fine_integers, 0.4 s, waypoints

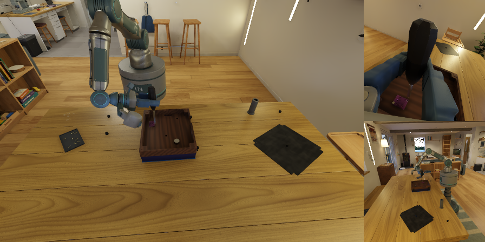R 552 135 988, -25 92 -29, 97 25 -3, 31. Base. Camera 1226 201 1467, -74 7 -67, 7 100 2
55209,13457,98773,-12115,-15342,-8656,3119,0,0,0

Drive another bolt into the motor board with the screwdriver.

55265,12695,97971,-12055,-15337,-8736,0,-19,-79,-2
